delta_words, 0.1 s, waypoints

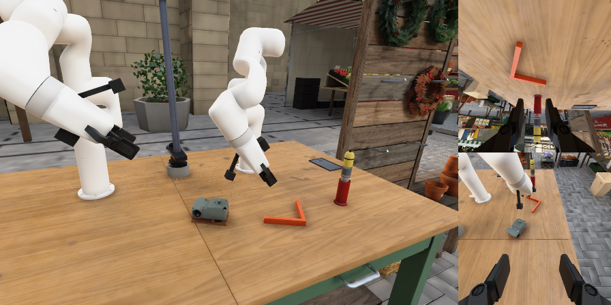R -216 170 522, 71 63 32, 41 0 -91, 73. L 130 334 735, 57 82 12, -26 5 96, 33. Camera 480, 1 33 94, 100 -3 0

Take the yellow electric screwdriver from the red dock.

R right 0 tipaway 0 L right 51 up 1 away 17 tipnear 23 ccw 29 tipright 16 open 4
